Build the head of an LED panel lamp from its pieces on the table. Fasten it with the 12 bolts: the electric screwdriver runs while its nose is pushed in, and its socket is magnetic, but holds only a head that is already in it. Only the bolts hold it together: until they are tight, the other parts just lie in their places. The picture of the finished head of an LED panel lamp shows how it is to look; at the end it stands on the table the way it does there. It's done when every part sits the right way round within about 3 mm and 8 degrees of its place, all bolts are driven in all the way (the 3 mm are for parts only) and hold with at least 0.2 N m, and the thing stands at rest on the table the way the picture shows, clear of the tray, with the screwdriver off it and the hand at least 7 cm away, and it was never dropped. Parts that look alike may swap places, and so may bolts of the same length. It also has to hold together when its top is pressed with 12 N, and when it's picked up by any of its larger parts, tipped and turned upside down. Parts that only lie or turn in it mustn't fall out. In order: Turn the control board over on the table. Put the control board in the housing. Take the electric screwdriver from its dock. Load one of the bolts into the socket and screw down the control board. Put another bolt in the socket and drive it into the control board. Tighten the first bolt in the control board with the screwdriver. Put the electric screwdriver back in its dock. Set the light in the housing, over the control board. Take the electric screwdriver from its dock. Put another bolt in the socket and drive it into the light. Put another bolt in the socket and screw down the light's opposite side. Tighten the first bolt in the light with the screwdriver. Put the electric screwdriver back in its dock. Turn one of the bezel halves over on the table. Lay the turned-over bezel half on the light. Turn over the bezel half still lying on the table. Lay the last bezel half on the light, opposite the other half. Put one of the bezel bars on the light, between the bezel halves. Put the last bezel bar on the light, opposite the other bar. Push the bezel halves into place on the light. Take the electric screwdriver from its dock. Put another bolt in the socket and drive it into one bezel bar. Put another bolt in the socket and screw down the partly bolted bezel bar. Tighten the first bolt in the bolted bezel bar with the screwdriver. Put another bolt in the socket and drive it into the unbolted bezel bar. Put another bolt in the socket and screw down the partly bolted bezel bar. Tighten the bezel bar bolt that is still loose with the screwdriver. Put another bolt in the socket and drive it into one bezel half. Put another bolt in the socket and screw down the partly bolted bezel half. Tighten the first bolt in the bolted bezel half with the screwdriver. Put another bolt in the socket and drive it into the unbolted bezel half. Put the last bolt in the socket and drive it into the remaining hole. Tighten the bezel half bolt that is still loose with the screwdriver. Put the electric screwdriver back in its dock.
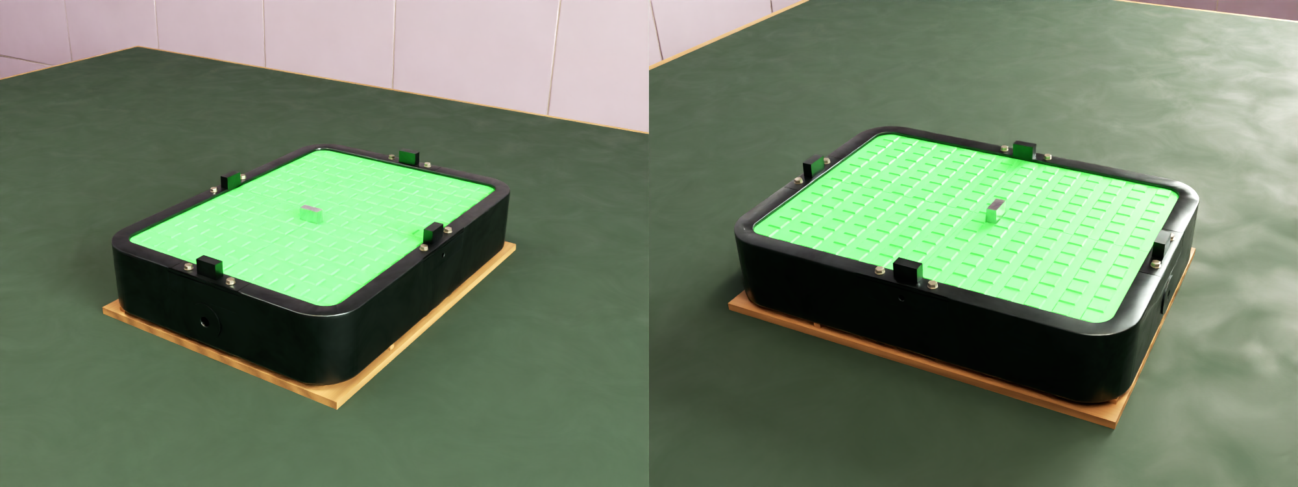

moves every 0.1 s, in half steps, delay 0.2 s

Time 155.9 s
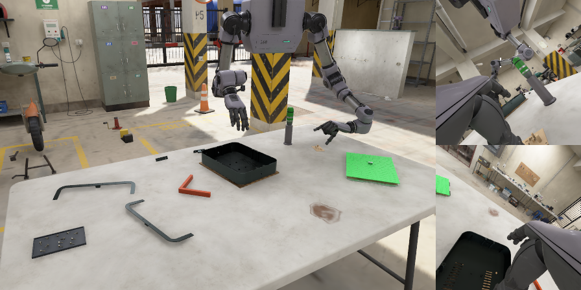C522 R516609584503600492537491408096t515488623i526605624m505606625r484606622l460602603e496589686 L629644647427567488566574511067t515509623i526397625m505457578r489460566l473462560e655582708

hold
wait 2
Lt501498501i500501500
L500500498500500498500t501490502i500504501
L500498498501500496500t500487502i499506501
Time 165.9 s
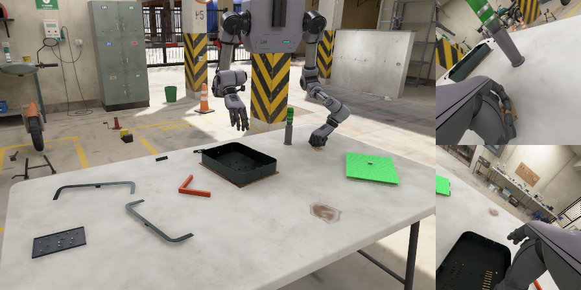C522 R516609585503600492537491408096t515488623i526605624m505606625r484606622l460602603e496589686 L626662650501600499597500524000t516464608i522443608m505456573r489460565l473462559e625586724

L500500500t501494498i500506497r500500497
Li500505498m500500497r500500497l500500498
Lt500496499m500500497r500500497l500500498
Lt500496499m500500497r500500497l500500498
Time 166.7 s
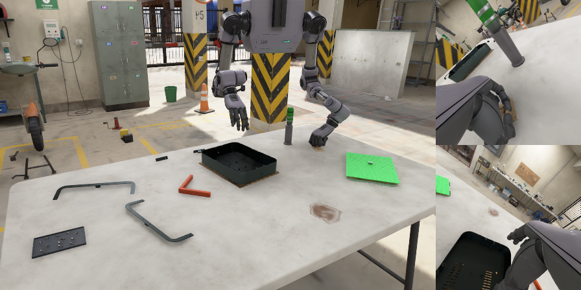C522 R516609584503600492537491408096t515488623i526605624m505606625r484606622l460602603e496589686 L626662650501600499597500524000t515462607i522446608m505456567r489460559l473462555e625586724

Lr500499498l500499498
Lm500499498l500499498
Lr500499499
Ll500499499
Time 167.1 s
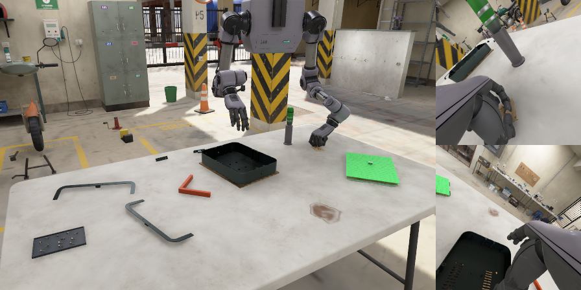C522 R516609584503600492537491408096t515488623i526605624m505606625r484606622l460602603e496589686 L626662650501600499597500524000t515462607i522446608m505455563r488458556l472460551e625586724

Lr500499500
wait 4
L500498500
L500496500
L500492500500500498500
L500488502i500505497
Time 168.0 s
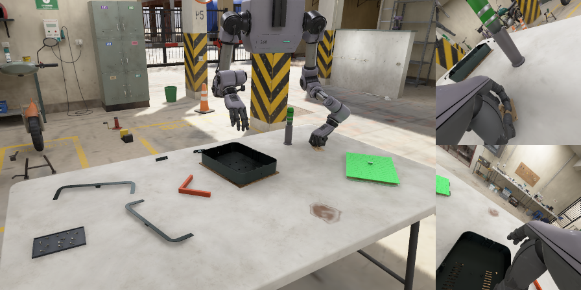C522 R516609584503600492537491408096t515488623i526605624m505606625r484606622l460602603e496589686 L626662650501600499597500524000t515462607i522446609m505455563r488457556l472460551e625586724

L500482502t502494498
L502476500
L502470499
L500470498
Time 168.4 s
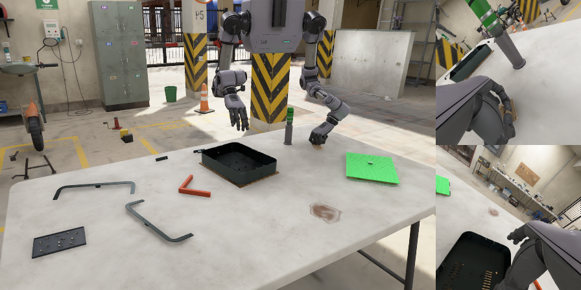C522 R516609585503600492537491408096t515488623i526605624m505606625r484606622l460602603e496589686 L626658650501600500597499524000t515462607i522446609m505455563r488457556l472460551e626586726

L500476500
L500482500t501495498
L500490500
hold
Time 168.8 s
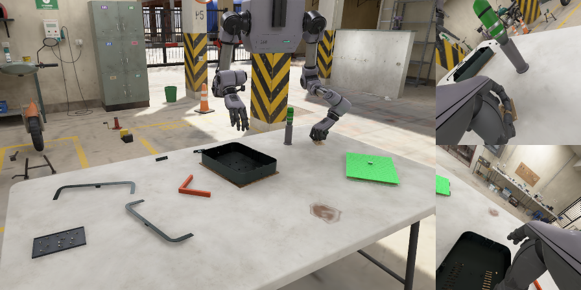C522 R516609585503600492537491408096t515488623i526605624m505606625r484606622l460602603e496589686 L626652650502600500597499524000t516462607i522446609m505455563r488457556l472460551e627585727

hold
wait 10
Lt502495498
hold
hold
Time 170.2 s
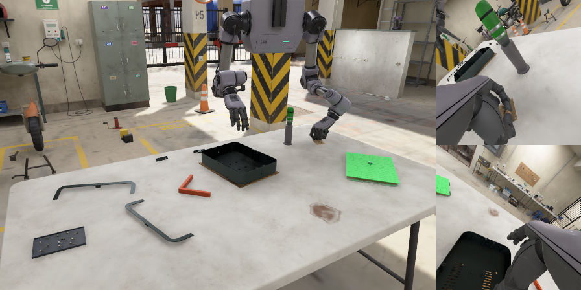C522 R516609585503600492537491408096t515488623i526605624m505606625r484606622l460602603e496589686 L626652650501600500597499524000t515462607i522446609m505455563r488457556l472460551e627585727

hold
R500494500 L500494500
R500482500e498484500 L500482500e501484502
R500468500e498466500 L500468500e500466500
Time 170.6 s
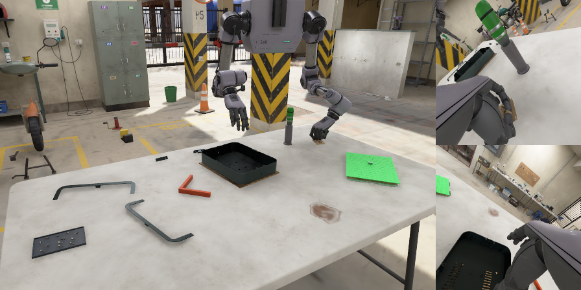C522 R516609585503600492537491408096t515488623i526605624m505606625r484606622l460602603e496589686 L626652650501600500597499524000t516462608i522446609m505455563r488457556l472460551e627585727

R500454500e500450502 L500454498e500450500
R500446500e500442502 L500446498e500442500
R500440500e500434502 L500440500e500434500
R500438500e500428502 L500438500e498430500
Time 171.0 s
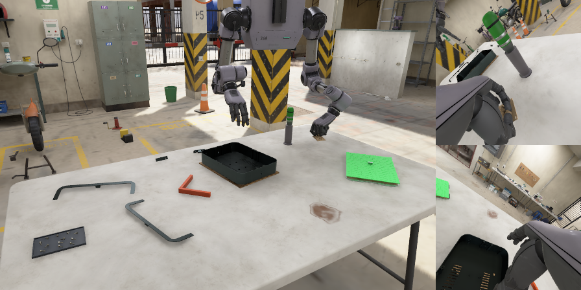C522 R516601585503600492537491408096t515488623i526605624m505606625r484606622l460602603e496581685 L626644650501600500597499524000t516462608i522446609m505455563r488457556l472460551e627577728

R500442498e501424504 L500442500e497426495
R500448498e503424505 L500448500e497428495
R500460498e504432507 L500460500e496436493
R500476500e504448509 L500478500e496450493
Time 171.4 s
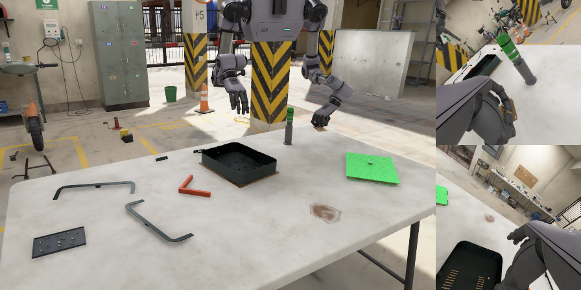C522 R516588585504600492537491408096t515488623i526605624m505606625r484606622l460602603e495571685 L626631650502600500597499524000t516462608i522446609m505455563r488457556l472460551e627566728

R500492500
hold
hold
hold
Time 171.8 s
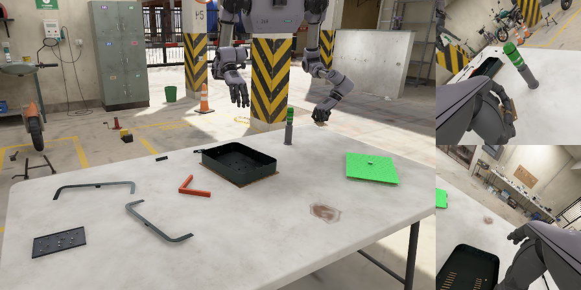C522 R516584584503600492537491408096t515488623i526605624m505606625r484606622l460602603e496565686 L626627650501600500597499524000t516462608i522446609m505455563r488457556l472460551e627561727

L500498500
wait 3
L499500496500498500500
L500504492500494502500
L501508480500488502500
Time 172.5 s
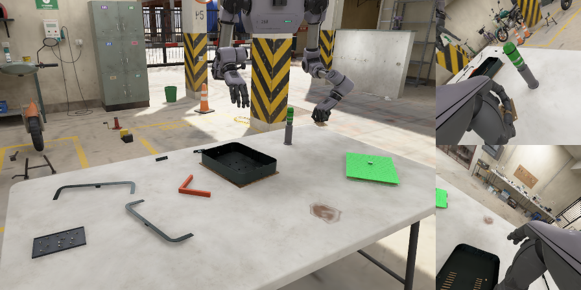C522 R516584585503600492537491408096t515488623i526605624m505606625r484606622l460602603e496565685 L626627650501600500597499525000t516462608i522446609m505455563r488457556l472460551e627561727

L502514467500482502500
L499520454500474502500
L499524446501468502500
R500498500 L498526440501464502500
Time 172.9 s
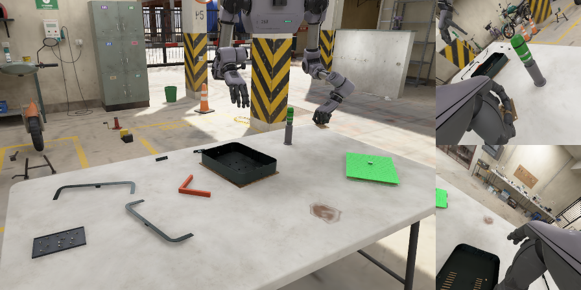C522 R516584584503600492537491408096t515488623i526605624m505606625r484606622l460602603e496565686 L626630643500600500593500537000t516462608i522446609m505455563r488457556l472460551e626562723

L499526438501462502500
L498526442501464502500
L500524449500468502500
L500518459500474502500
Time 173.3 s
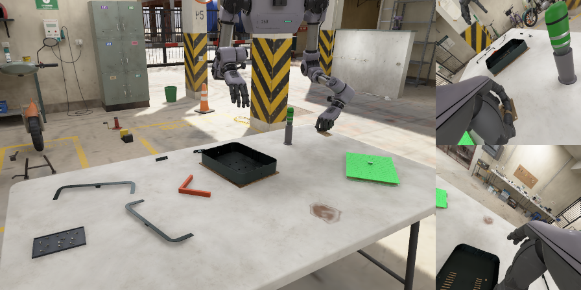C522 R516583584503600492537491408096t515488623i526605624m505606625r484606622l460602603e496565685 L625636631497600501580501560000t516462608i522446609m505455563r488457556l472460551e622565715

L501512471500482500500
R500500502 L500506484500490500500
hold
hold
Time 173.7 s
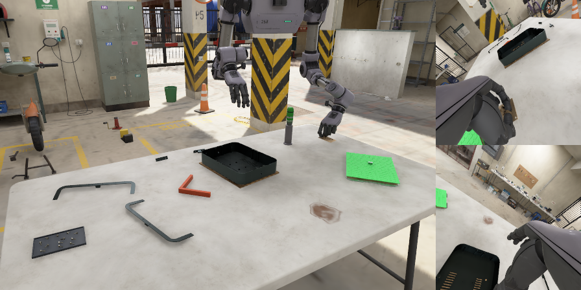C522 R516583585503600492537491408096t515488623i526605624m505606625r484606622l460602603e496565686 L625639624496600501571502571000t516462608i522446609m505455563r488457556l472460551e620566710

hold
L500500500
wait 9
B500495500
B501487500
B502478500
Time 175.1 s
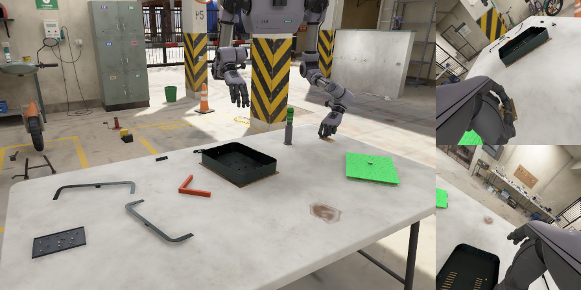C522 R516584585504600492537491408096t515488623i526605624m505606625r484606622l460602603e495565686 L625639624496600501570502571000t516462608i522446609m505455563r488457556l472460551e619566710

B503469500
B504461500
B505453500
B505446500
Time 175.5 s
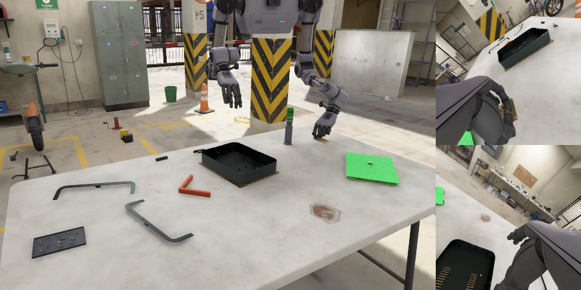C522 R504584581503600492537491408096t515488623i526605624m505606625r484606622l460602603e483565682 L613639620496600501570502571000t516462608i522446609m505455563r488457556l472460551e608566706

B505440500
B506437500
B506432500
B506429500
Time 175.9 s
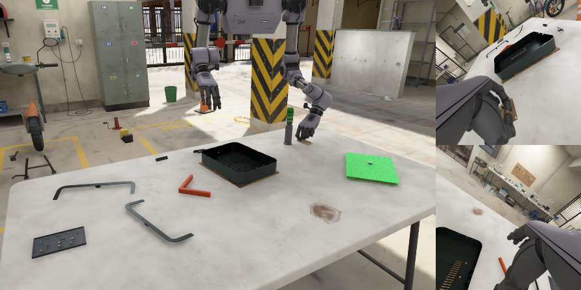C522 R480584574503600492537491408096t515488623i526605624m505606625r484606622l460602603e460565674 L589639613496600501570502571000t516462608i522446609m505455563r488457556l472460551e584566699

R496500499 B506430500
B507431500
B507432501
B506434501
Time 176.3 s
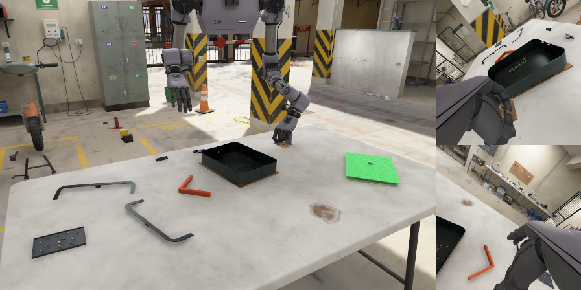C522 R451584565503600492537491408096t515488623i526605624m505606625r484606622l460602603e430565665 L560639604496600501570502571000t516462608i522446609m505455563r488457556l472460551e555566690

B505438500
B505443500
B505449500
B504455500
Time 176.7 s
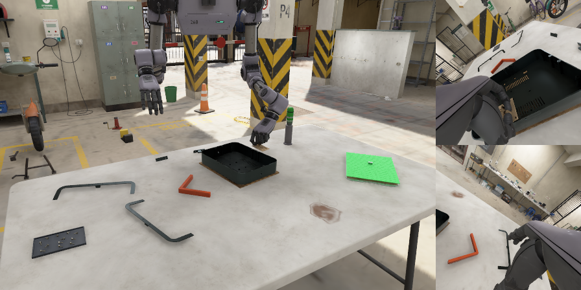C522 R425584556503600492537491408096t515488623i526605624m505606625r484606622l460602603e405565657 L534639596496600501570502571000t516462608i522446609m505455563r488457556l472460551e529566682

B503463500
B503473500
B502481500
B501491500
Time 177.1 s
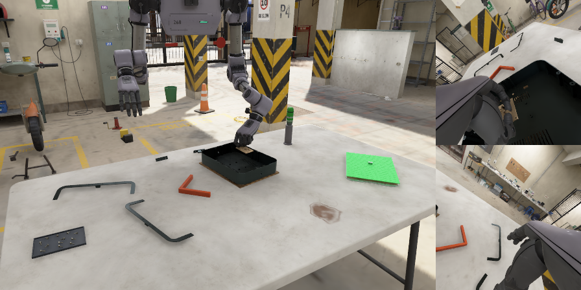C522 R409584552503600492537491408096t515488623i526605624m505606625r484606622l460602603e389565652 L519639591496600501570502571000t516462608i522446609m505455563r488457556l472460551e514566677

hold
hold
hold
hold
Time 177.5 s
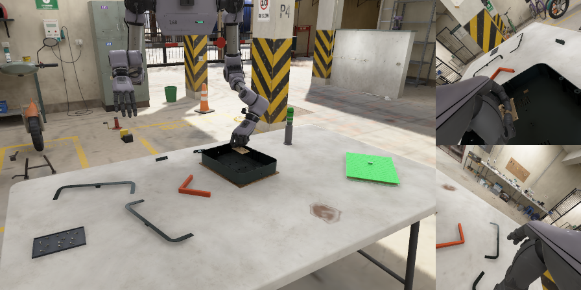C522 R408584551504600492537491408096t515488623i526605624m505606625r484606622l460602603e387565652 L517639590496600501570502571000t516462608i522446609m505455563r488457556l472460551e512566676

hold
hold
hold
hold
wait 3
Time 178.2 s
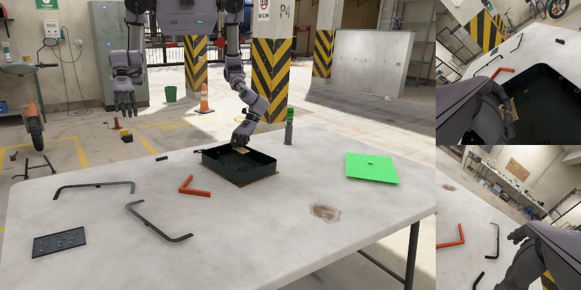C522 R408584551503600492537491408096t515488623i526605624m505606625r484606622l460602603e387565652 L517639590496600501570502571000t516462608i522446609m505455563r488457556l472460551e512566676

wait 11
L498506500
L494514499
L490524498
L490534498
L492542498
L494544499
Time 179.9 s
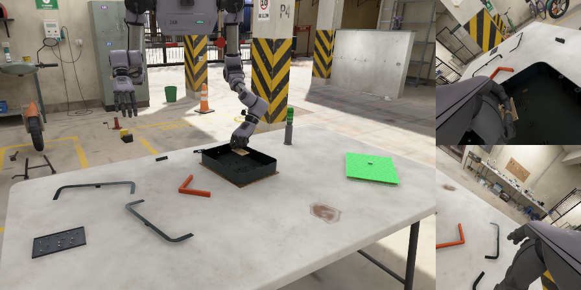C522 R408584551503600492537491408096t515488623i526605624m505606625r484606622l460602603e387565652 L515643590496600501570502571000t516462608i522446609m505455563r488457556l472460551e510566674

L496538499
L500528500
L500516500
hold
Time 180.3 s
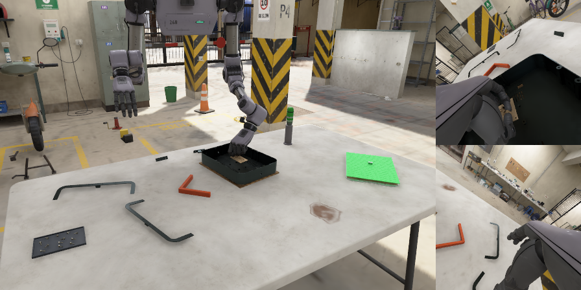C522 R408584551503600492537491408096t515488623i526605624m505606625r484606622l460602603e387565652 L514651590496600501570502571000t516462608i522446609m505455563r488457556l472460551e510566671

hold
hold
hold
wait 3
Lt501494497i499505498
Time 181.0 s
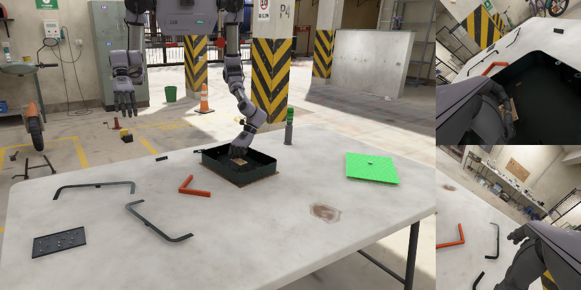C522 R408584551503600492537491408096t515488623i526605624m505606625r484606622l460602603e387565652 L514653590496600501570502571000t516462608i522446609m505455563r488457556l472460551e510566670

hold
hold
hold
hold
hold
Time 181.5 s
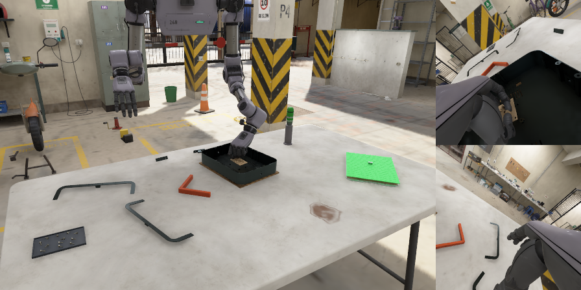C522 R408584551503600492537491408096t515488623i526605624m505606625r484606622l460602603e387565652 L514653590496600501570502571000t515462607i522446609m505455563r488457556l472460551e510566670

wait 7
Li500506497
hold
hold
hold
hold
hold
hold
Lt502495498
hold
hold
hold
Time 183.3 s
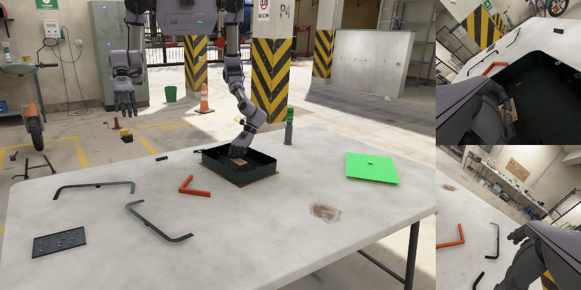C522 R408584551503600492537491408096t515488623i526605624m505606625r484606622l460602603e387565652 L514653590496600501570502571000t516462608i522446609m505455563r488457556l472460551e510566670

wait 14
L500502500498500500500
L500506500496502499500
L498510501495504497500
L496514499491506496500
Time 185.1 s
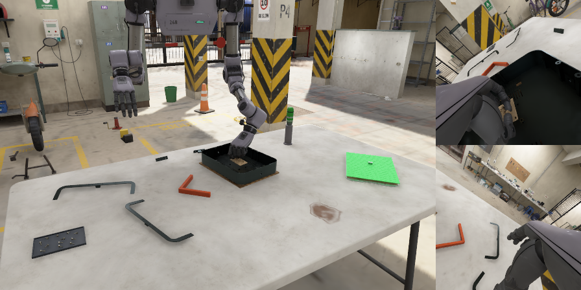C522 R408584551503600492537491408096t515488623i526605624m505606625r484606622l460602603e387565652 L514653590496600500571503571000t516462608i522446609m505455563r488457556l472460551e511566670

L494516501491504496500
L496516501495502497500
L498514501498502500500
L500508498
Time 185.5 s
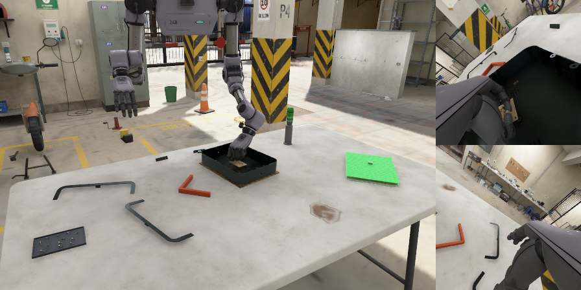C522 R408584551503600492537491408096t515488623i526605624m505606625r484606622l460602603e387565652 L513656590499600495573504568000t516462608i522446609m505455563r488457556l472460551e510566670

L500504498
L500502500
hold
hold
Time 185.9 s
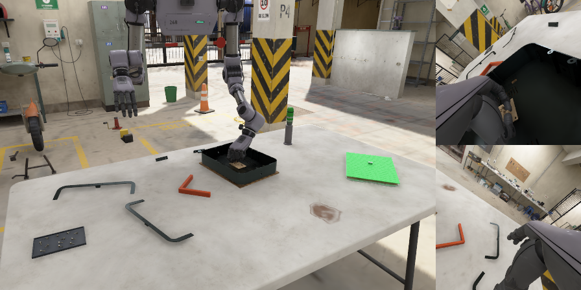C522 R408584551503600492537491408096t515488623i526605624m505606625r484606622l460602603e387565652 L513658590499600494573505568000t516462608i522446609m505455563r488457556l472460551e510566669

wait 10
Li500506496
hold
hold
hold
